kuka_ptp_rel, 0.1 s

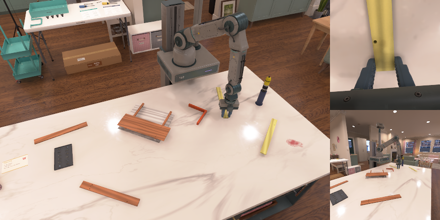R joints -20 53 -3 119 11 8 30, 451 125 14, 0 -1 -100, 37 93 -1, 32. Torso joints 591. Base. Camera 1232 -590 1047, -66 25 -70, 37 93 -1

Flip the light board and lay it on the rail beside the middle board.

PTP_REL {A1 -0.03, A2 -0.22, A3 -0.04, A4 0.10, A5 0.00, A6 0.13, A7 0.01}
GRIP(30.8)
